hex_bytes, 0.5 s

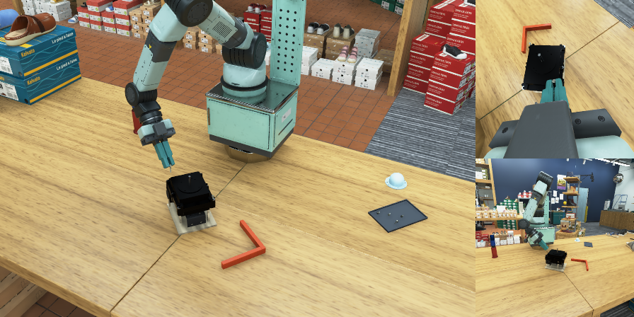R -207 812 1158, 37 74 -57, -83 -2 -56, 6. Camera 973, 0 57 82, 100 0 0

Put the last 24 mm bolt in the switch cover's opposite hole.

67C8498A585D8557F2FFF
